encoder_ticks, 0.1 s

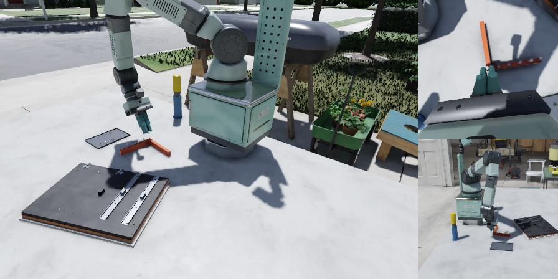R joints 48 55 -16 121 48 42 -9, 194 -256 56, 5 50 -87, 99 -12 -1, 6. Camera 778 489 527, -70 -53 -48, -61 79 3
2591,2674,1866,3426,2594,2527,1944,6

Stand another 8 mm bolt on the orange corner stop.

2595,2699,1868,3416,2616,2522,1920,4
